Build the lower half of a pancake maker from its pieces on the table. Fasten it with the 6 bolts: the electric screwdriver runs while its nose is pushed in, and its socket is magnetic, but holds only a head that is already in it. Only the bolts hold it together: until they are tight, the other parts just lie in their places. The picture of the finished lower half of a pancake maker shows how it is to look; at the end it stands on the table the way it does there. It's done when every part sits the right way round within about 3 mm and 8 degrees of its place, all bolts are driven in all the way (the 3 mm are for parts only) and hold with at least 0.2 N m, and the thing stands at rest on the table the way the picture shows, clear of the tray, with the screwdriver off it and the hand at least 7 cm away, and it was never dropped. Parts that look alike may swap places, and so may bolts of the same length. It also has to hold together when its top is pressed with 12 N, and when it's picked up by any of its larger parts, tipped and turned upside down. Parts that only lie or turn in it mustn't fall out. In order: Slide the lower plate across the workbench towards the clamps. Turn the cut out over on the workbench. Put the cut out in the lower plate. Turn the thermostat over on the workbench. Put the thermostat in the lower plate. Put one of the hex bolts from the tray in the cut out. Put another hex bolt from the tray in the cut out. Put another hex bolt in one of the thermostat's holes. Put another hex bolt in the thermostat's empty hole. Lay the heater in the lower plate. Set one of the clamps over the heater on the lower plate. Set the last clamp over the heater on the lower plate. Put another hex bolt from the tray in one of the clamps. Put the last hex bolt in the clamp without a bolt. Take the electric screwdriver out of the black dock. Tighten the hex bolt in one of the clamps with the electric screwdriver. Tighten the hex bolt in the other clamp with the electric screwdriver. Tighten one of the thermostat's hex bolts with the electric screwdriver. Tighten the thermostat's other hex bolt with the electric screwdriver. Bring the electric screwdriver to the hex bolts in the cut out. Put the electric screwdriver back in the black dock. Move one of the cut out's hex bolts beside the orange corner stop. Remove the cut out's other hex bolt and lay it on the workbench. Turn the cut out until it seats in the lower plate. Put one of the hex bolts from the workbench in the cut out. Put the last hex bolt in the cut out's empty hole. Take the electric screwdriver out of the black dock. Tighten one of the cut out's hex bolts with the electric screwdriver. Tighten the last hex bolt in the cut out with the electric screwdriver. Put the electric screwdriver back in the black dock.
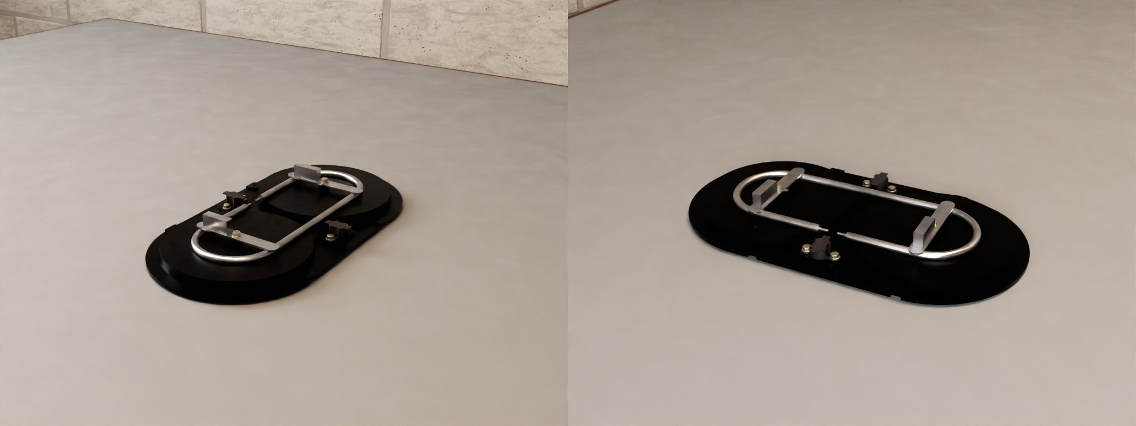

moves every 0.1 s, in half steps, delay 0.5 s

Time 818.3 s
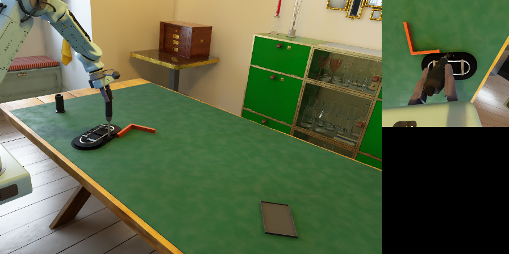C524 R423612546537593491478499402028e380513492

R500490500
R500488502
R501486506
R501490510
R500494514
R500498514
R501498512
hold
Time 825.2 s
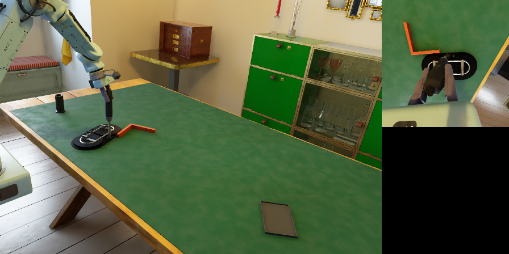C524 R423612546536593492478500402028e380513491

hold
R498502500
R498506500
R500510500
R500510500
R500508500
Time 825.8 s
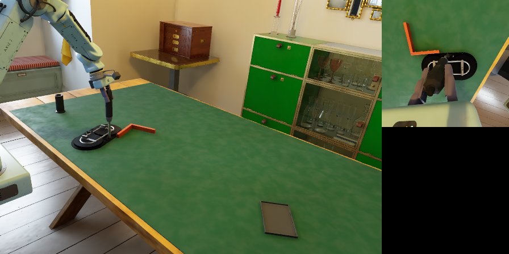C524 R423612546536593492478500402028e380513491

hold
R500510500
hold
hold
R498510500
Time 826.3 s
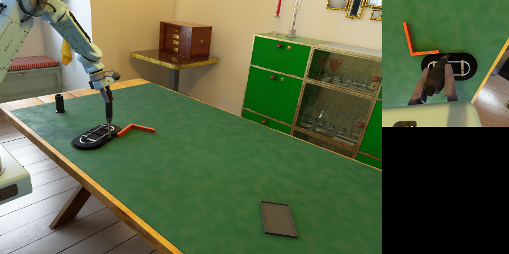C524 R423612546537593492478500402028e380513492

hold
R498510500
hold
hold
R498510500
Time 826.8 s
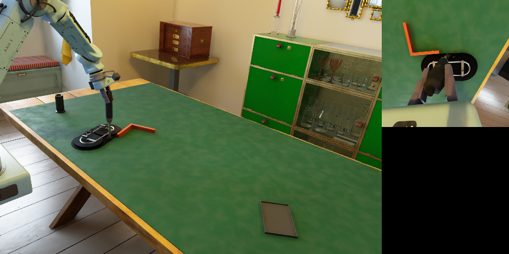C524 R423613546537593492478500402028e380513492

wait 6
R500512500
hold
hold
hold
R498510500
hold
R498512500
hold
hold
hold
hold
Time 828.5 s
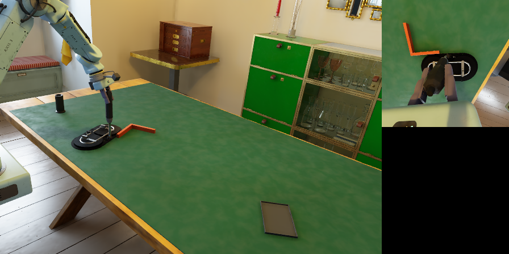C524 R423613546537592492478500402028e380513492

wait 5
R498510500
hold
hold
hold
hold
Re493502511
hold
R498504502
R496492502500500504500
R496492504
R496500502500500504500
hold
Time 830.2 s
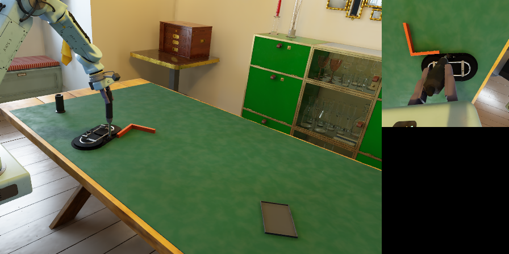C524 R423613546537592492478500402028e378513493

hold
hold
hold
hold
hold
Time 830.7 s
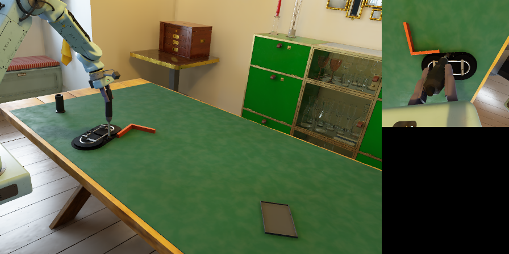C524 R423612546536593491478500402028e378513493

R498504502
R498508502
hold
R498508500
R498508500
hold
R498510502
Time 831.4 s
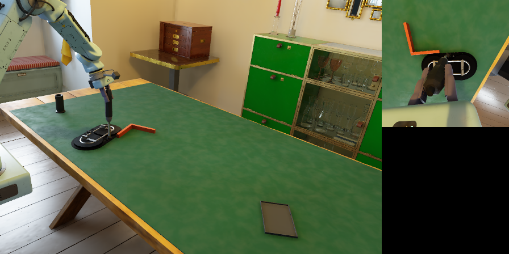C524 R423612546537593491478500402028e378513493

hold
hold
R498508500
R498510500
hold
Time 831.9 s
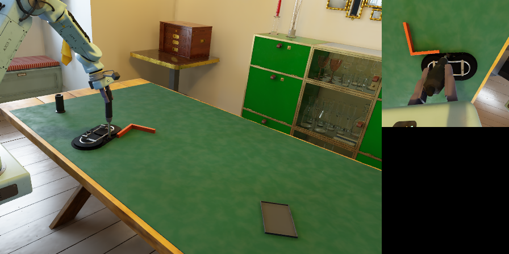C524 R423613546537592491478500402028e378513494

hold
R498512502
hold
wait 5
R498510500
R498508500
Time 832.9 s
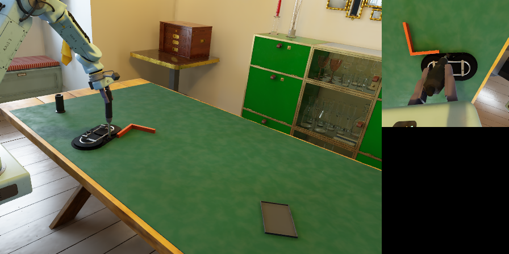C524 R423613546537592491478500402028e378513494

hold
hold
hold
hold
hold
hold
R498510502
hold
hold
R498508500
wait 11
R498506502
R498498502
R498490502501500506500
R498496502
hold
hold
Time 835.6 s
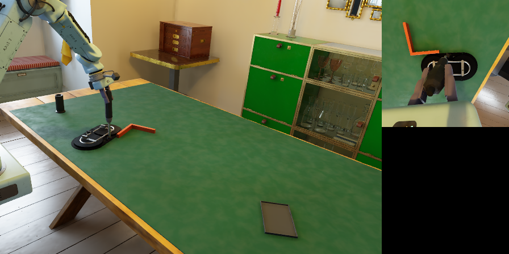C524 R423613546537592491478500402028e378513494

hold
hold
hold
hold
hold
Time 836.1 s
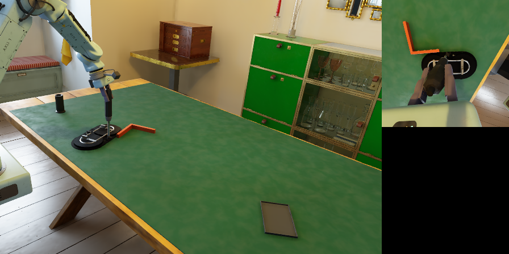C524 R423611546535593491478499402028e378513493

R500498500
R500492502
R500486504
R501486506
R503490512
R502496514
R500498514
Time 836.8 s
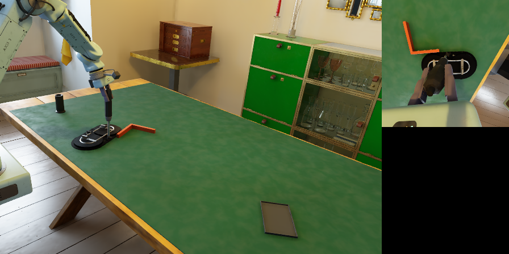C524 R423611546535593491478499402028e379513492

R501498510
hold
hold
hold
hold
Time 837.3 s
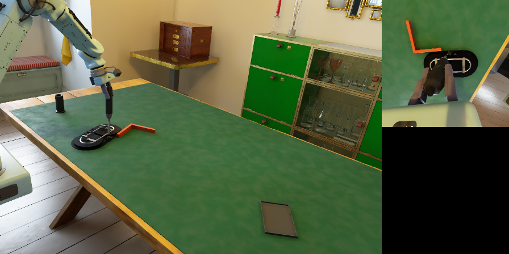C524 R423609549534594492478499402028e379513493

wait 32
R498498496
R499500492
R499500488500500498500
R500500486
R499500488
R501502490502500498500
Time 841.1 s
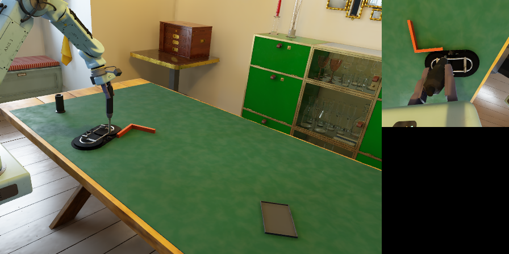C524 R423609550535593492478499402028e379513494

R499502494
R498502496
hold
hold
hold
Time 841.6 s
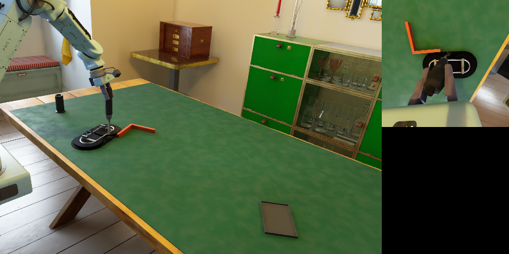C524 R423610547536593492478500402028e378512492

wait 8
R498502500
R498502500498500500500
R498502500
R498502500
R500502498
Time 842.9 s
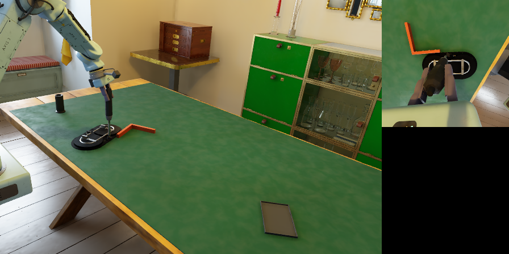C524 R423610546536593492478500402028e378512492

R500502498
hold
hold
hold
R500502500
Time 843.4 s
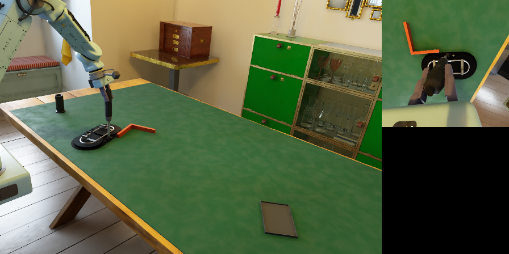C524 R423611546536593492478500402028e378512493

hold
R497502506496500498500
R492502517491500495500
R486500531485500494500
R484500538481500494500
R483500540481498494500
R483502540481498494500
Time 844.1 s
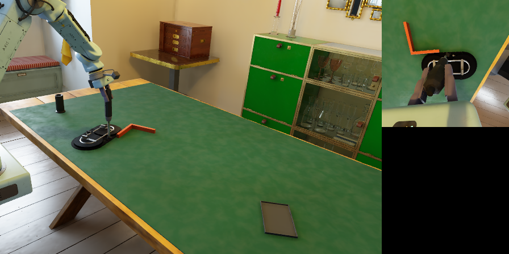C524 R423612546536593492478500402028e378512492

R486504535481500494500
R489504527483500492500
R492502515489500495500
hold
R500500498
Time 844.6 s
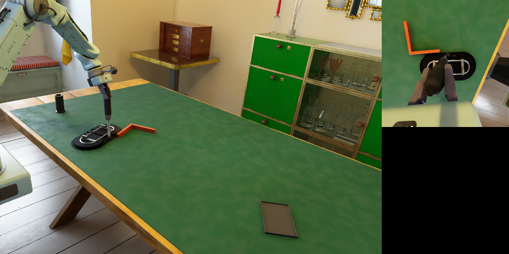C524 R419612556544586474478483404028e375520506

R500500498500500498500
hold
hold
R502498498
hold
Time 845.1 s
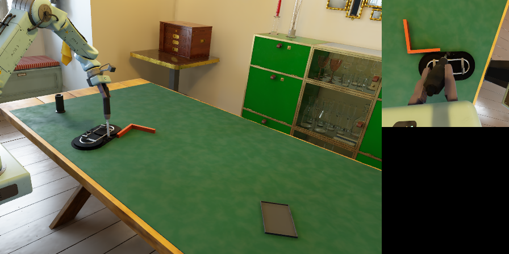C524 R417613559547582467477475406028e373525512

R503498490504500502500
R506496481509500505500
R511494471515500506500
R514496467517502506500
R514498465517502508500
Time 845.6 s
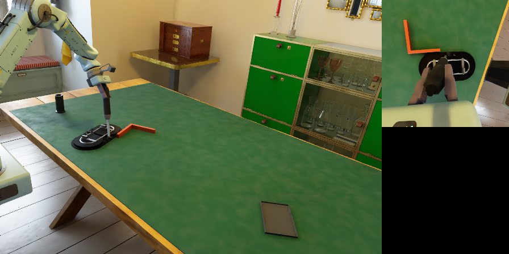C524 R417613559547582467477475406028e373524512

R514498465517500508500
R514500467515500508500
R513502471515500506500
R508500481508500503500
hold
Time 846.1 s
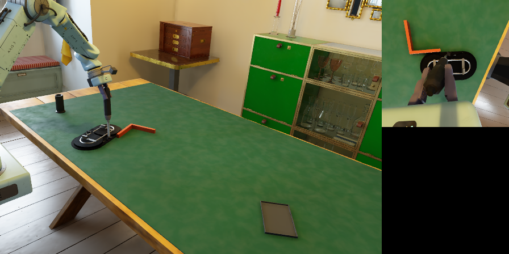C524 R420612553542588479478488403028e375519504

R500500498
hold
hold
hold
hold
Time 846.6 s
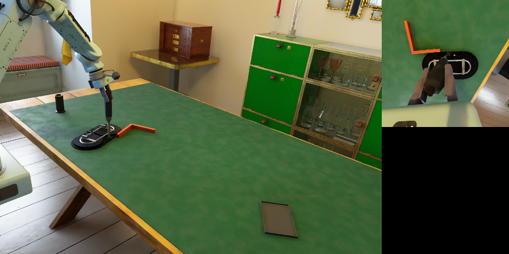C524 R422612547536593493479501402028e378513493

R500496496
hold
hold
R502502498
hold
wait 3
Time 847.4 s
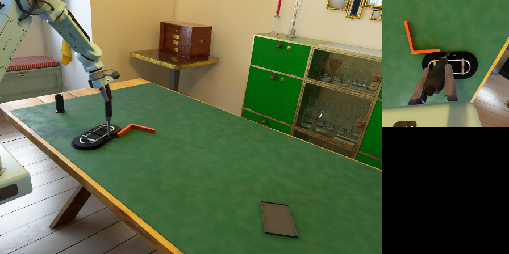C524 R422611547536593493479501402028e378512492

hold
R500502498
R500504498
R500506496
hold
R502506498
R502506498
R502508498
hold
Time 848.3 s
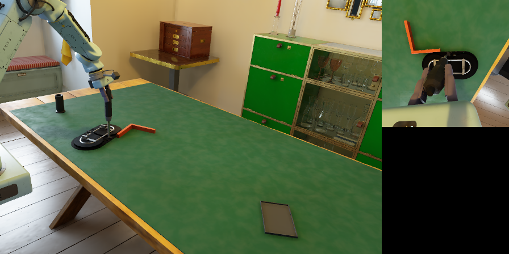C524 R422612547536593493479501402028e378513493

hold
hold
R500508496
hold
hold
R502508498
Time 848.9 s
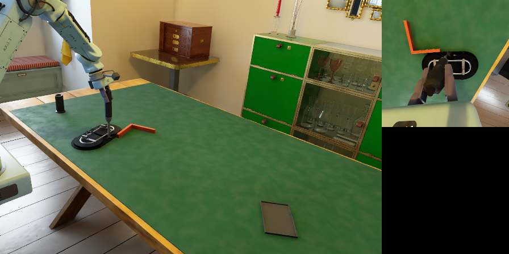C524 R422612547536593493479501402028e378513493

hold
hold
hold
hold
hold
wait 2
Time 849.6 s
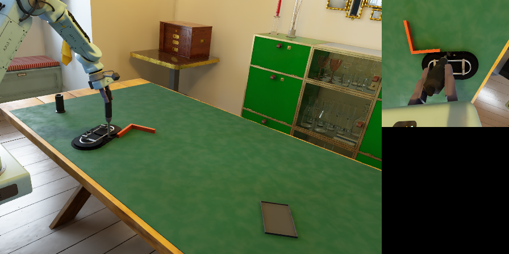C524 R422613547536593493479501402028e378513493

hold
hold
hold
R502510496
hold
R502508498
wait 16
R502508496
R503500494
R503490492494502499500
hold
hold
R502502498
hold
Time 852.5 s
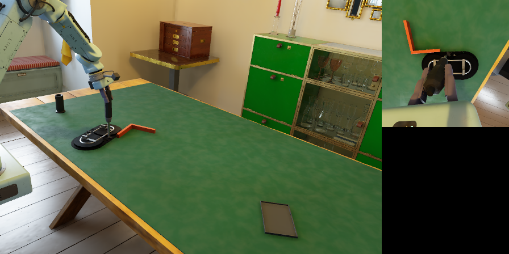C524 R422613547536593493479501402028e379513493

hold
hold
hold
hold
R500496500
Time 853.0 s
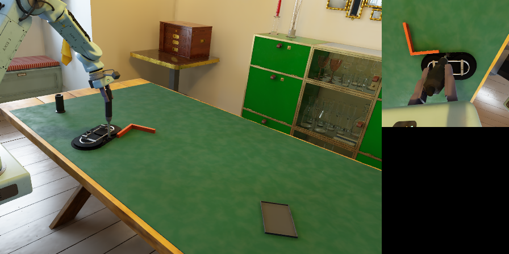C524 R423611546536593491478499402028e378513493

R500492500
R500488502
R499486506
R501490512
R500494514
R500496514
R501498512
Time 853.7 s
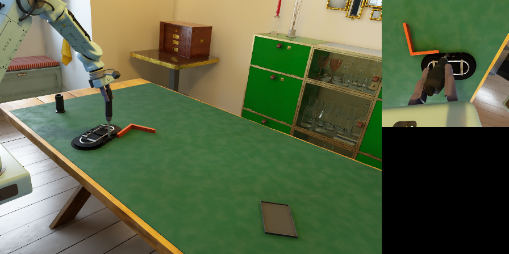C524 R423610546536593490478498403028e378512493

hold
R500498502
hold
hold
hold
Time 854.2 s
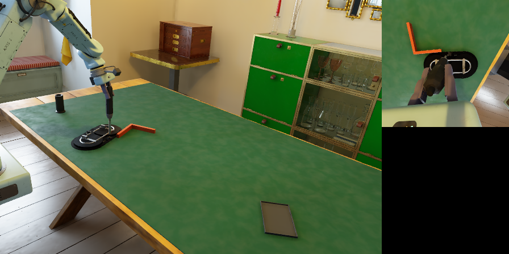C524 R423609549536593490478498403028e378513494

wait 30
R501500494502500500500
R501502488
R500502484502500500500
R498502486
R499502490502500500500
R501502494
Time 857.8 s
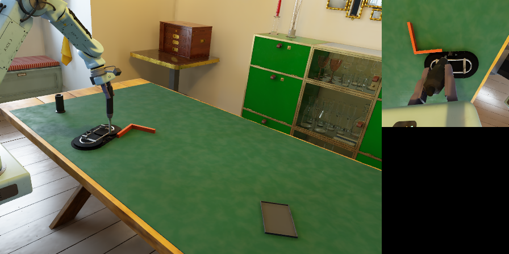C524 R423609550536593490478498402028e378513494

R500502498
hold
hold
hold
hold
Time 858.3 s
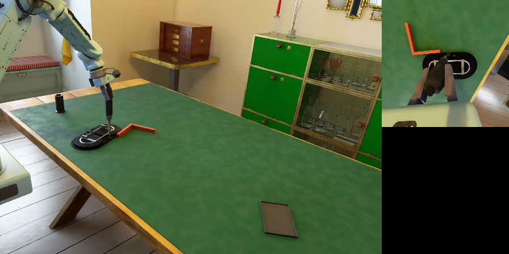C524 R423610546536593492478500402028e378512492

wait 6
R498500500
R498502498500498498500
R498502498
R498502498500500500500
R500502498
R500502498
hold
